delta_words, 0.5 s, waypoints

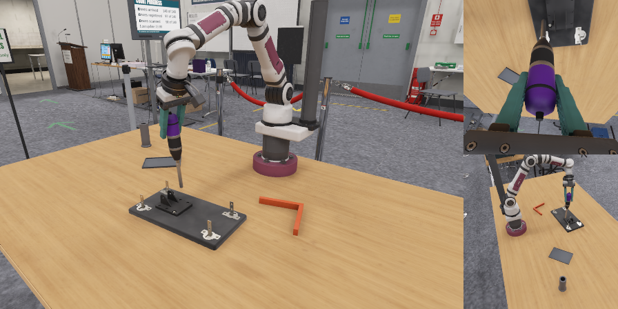R -167 238 754, -22 91 36, -74 8 -67, 36. Camera 1232, 0 38 93, 100 0 0

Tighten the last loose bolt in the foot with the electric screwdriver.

R left 18 down 25 away 20 tipnear 3 cw 5 tipleft 4 close 10
